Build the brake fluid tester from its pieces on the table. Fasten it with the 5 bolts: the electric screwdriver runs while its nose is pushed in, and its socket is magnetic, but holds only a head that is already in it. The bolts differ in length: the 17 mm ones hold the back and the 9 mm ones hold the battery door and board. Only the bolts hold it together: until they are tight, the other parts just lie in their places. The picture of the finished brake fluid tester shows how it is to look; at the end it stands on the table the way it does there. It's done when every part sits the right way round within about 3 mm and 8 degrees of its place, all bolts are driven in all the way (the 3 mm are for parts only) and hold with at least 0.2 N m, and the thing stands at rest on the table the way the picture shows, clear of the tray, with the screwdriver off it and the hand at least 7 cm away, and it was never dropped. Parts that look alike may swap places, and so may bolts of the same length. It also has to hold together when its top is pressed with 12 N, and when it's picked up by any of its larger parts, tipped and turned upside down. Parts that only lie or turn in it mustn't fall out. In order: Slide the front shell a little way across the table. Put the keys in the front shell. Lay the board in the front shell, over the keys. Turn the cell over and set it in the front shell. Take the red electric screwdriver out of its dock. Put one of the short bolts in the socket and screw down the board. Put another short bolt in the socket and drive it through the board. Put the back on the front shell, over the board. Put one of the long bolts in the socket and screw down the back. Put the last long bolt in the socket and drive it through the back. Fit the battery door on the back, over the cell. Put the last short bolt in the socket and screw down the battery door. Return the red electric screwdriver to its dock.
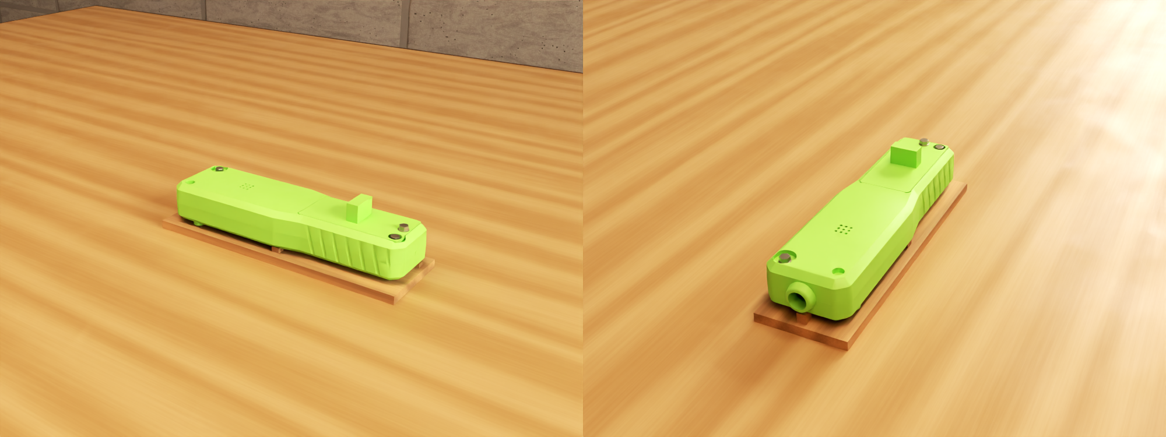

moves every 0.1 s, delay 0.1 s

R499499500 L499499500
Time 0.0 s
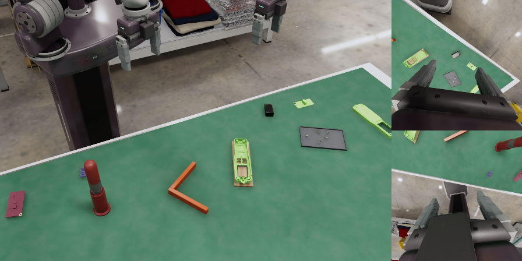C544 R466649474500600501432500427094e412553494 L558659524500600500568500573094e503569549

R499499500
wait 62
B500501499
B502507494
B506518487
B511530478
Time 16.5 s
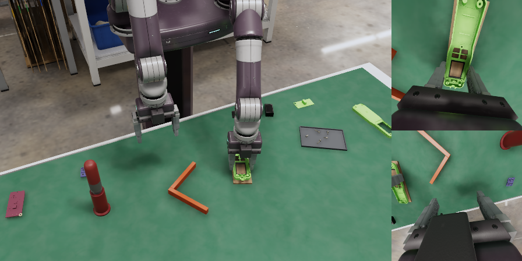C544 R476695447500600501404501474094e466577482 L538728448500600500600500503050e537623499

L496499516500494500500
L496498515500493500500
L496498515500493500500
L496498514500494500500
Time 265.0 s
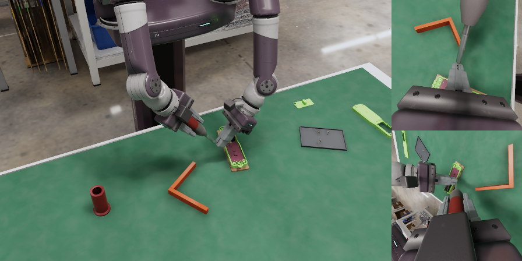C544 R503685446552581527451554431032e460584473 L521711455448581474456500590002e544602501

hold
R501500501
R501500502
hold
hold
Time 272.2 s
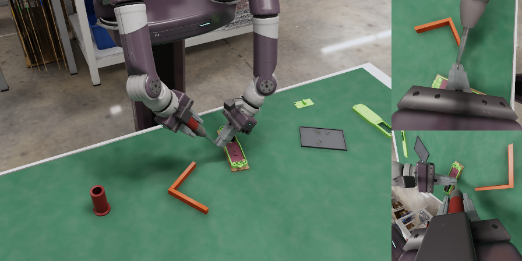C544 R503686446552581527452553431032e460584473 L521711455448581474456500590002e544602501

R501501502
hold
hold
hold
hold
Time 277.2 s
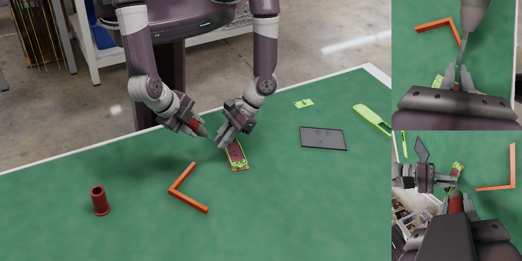C544 R504686447552581527451554431032e460585473 L521711455448581475456500590015e544602501

L505492504
L506490504
L506490504
L505492503
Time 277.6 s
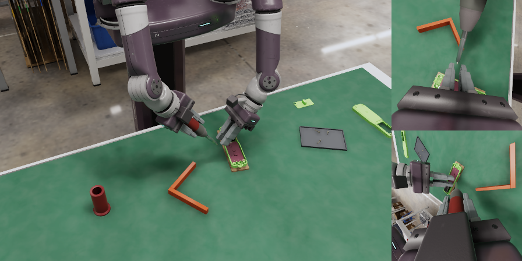C544 R504686447552581527451554431032e460585473 L523708456448581474456500590015e545600502

hold
hold
hold
hold
hold
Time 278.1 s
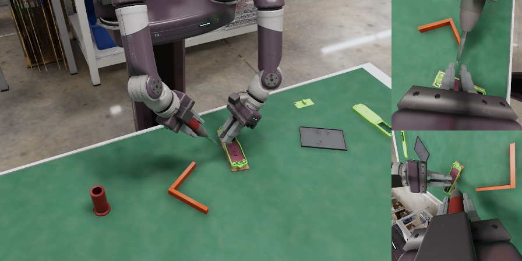C544 R504686447552581527451554431032e460585473 L524707456448581475456500590015e546598502

hold
hold
hold
hold
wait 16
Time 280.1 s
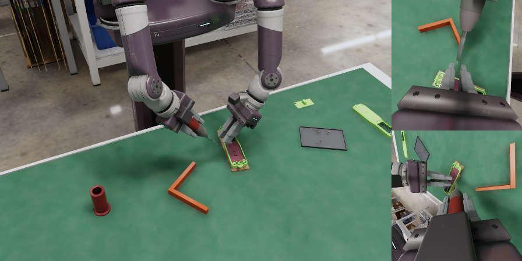C544 R504686447552581527451554431032e460585473 L524707456448581475456500590015e546598502

hold
hold
hold
hold
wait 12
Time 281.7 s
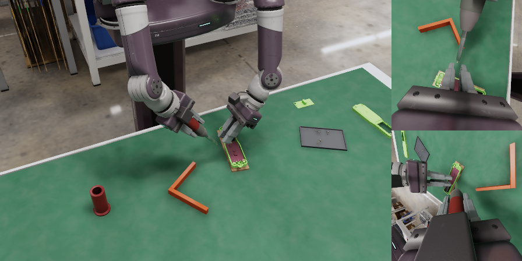C544 R504686447552581527451554431032e460585473 L524707456448581475456500590015e546598502

hold
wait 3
R500498501500499500500
R502499501499498501500 L500500504
R504499502499496502500 L501501508500501500485
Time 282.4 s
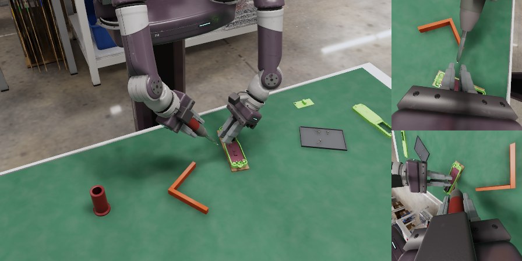C544 R504686447552581527452553431032e460585473 L524707456448581475456500590015e546598502

R507500504498493503500 L502504515500502500500
R512500506497490504500 L503506521500503500500
R517501507495486506500 L504509529500505499500
R520502507494483508500 L505510534500505499500
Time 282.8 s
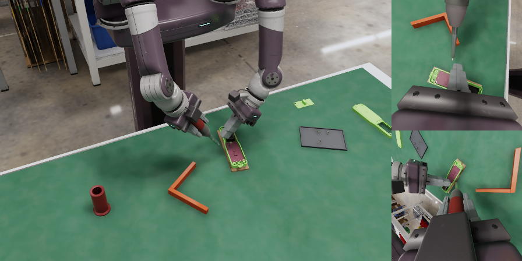C544 R507687448544585530458549423032e464585473 L525709463447582476459500591000e547598503

R523502506492481508500 L504511537500506500500
R525501505491481508500 L503511536500506500500
R526500505490481508500 L501510531500505500500
R528499505489481508500 L500508525501504500500
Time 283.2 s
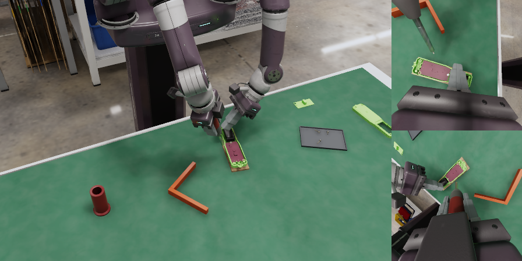C544 R517689450523593529476535409032e475587476 L527714477446582480467501594000e551600506

R531498505488480507500 L499505516
R532498505487480506500 L499503510500501500500
R533498505487481505500
R533498505487483505500
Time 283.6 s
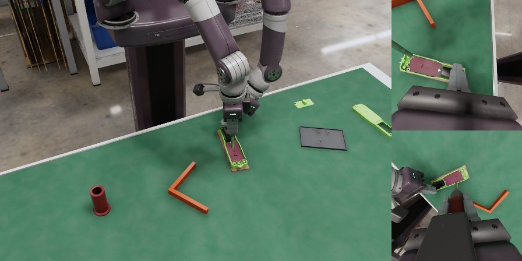C544 R530689452506598516501516401032e487589482 L527716483445582482470501595000e553601508

R528501505489486504500
R521504504491489502500
R512507503495494500500 L499500501
R505509502497497500500
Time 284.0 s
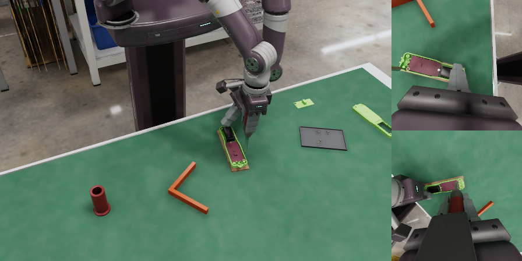C544 R541690454499600502520502402032e497593488 L527716483445582482470501595000e553601508

R501508501 L499499501
R499505501
R499501500
R499499500
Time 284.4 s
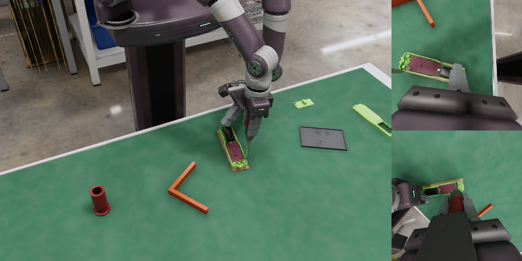C544 R542694454498600501521501402032e498595488 L527716483445582482470500595000e553601508

hold
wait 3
R499498501
hold
hold
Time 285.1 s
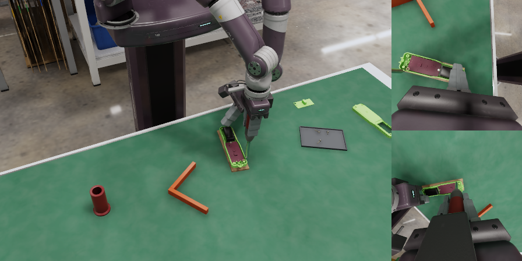C544 R542694454498600501521501402032e498596488 L527716483445582482470500595000e553601508

hold
hold
hold
hold
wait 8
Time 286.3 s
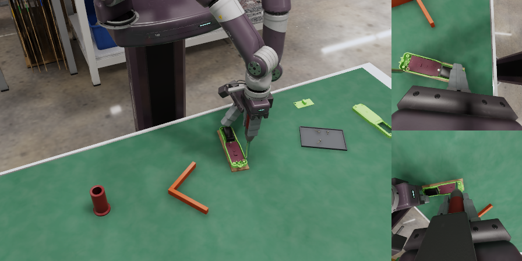C544 R542694454498600501521501402032e498596488 L527716483445582482470500595000e553601508

hold
hold
hold
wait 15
L499500501
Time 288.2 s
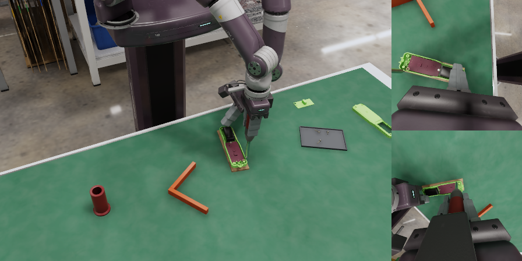C544 R542694454498600501521501402032e498596488 L527716483445582482470500595000e553601508

R498500500 L499501501
R497502500 L499503501500501500500
R496503500 L499504502
R496503499 L499505502
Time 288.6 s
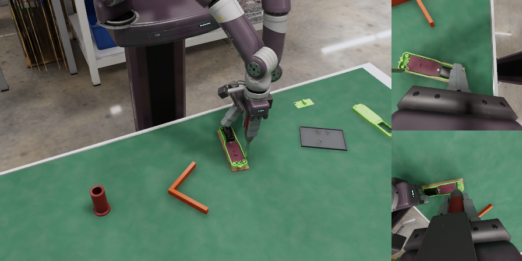C544 R542695453498600501521501402032e498596488 L527717483445582483470500595000e553602508

R496502499 L499505502
R497501500 L499505502
L499505501
L500504500
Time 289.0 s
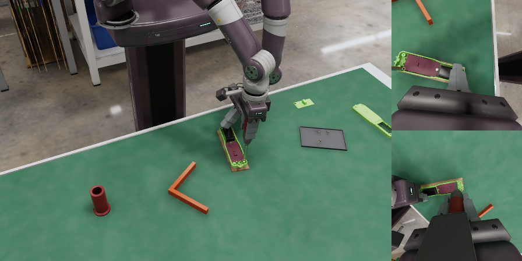C544 R541697453499600501521501402032e498597487 L527720484445582483471500596000e553604507

L500503500
L499503501
L499503502
hold
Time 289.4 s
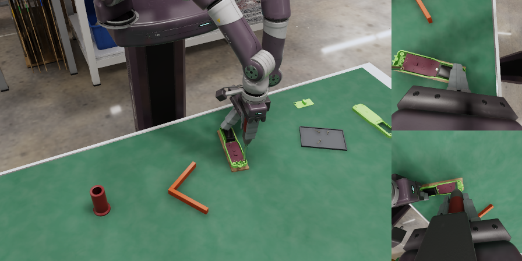C544 R541697453498600501521501402032e498597487 L527721484445582483471501596000e553606507

L499504501
hold
hold
hold
hold
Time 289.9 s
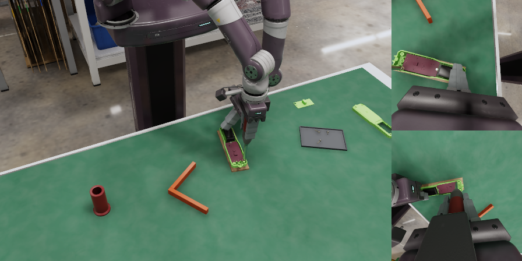C544 R541697453498600501521501402032e498597487 L527721484445581483471501596000e554606507

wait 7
R500499500
R500500500
R500501501
R500501501
R500501501
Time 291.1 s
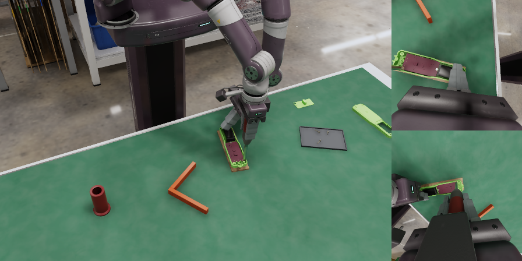C544 R541697453498600501521501402032e498598487 L527721484445581483471500596000e554606507

R500500500
R500500500
hold
hold
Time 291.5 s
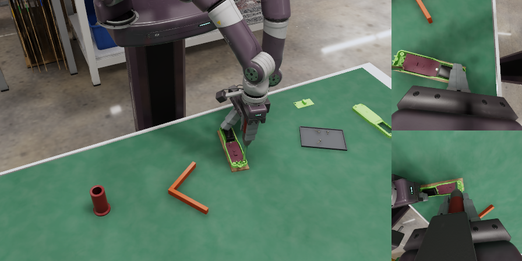C544 R541698453498600501521501402032e499598487 L527721484445581483471500596000e554606507

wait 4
R499499500
R499500500
R499502500
R499503500
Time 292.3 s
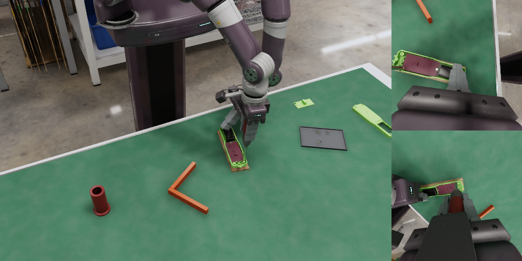C544 R541698453498600501521501402032e498598487 L527721484445581483471501596000e554606507

R499505500
R500505500
hold
R499504501
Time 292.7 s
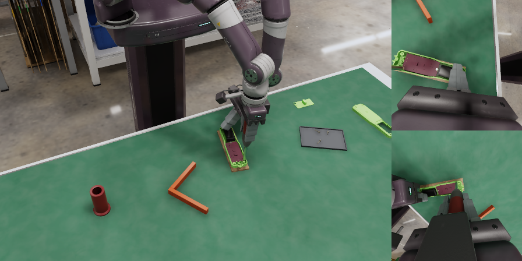C544 R541699453498600501521501402032e499599487 L527721484445582482471501596000e554606507

R499504501
hold
R500504500
hold
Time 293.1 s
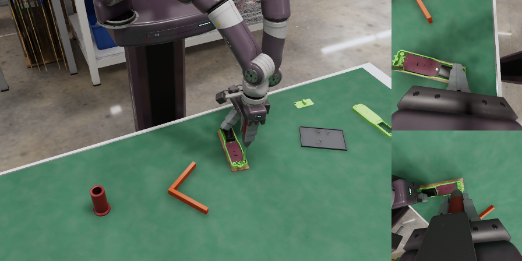C544 R541699453498600501521501402032e499599487 L527721484445582482471501596000e554606507

R500503501
hold
hold
R499504501
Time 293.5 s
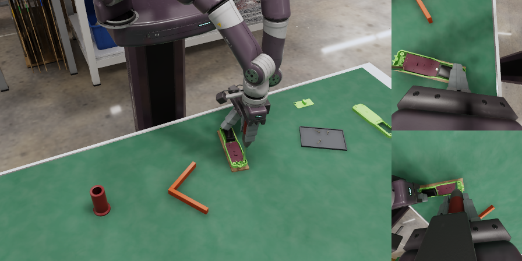C544 R541699453498600501521501402032e499600487 L527721484445582482471501596000e554606507

R499504500
hold
hold
hold
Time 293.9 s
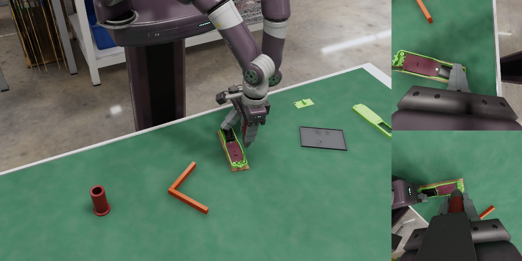C544 R541700453498600501521501402032e499600487 L527721484445582482471501596000e554606507

hold
R500504501
hold
hold
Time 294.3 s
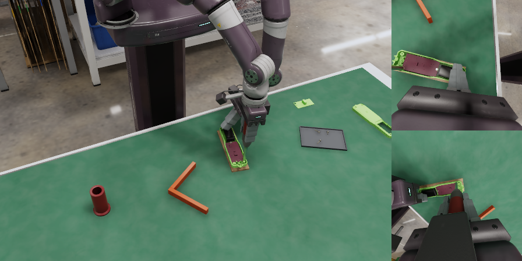C544 R541700453498600501521501402032e499600487 L527721484445582482471501596000e554606507

R499504500
hold
hold
hold
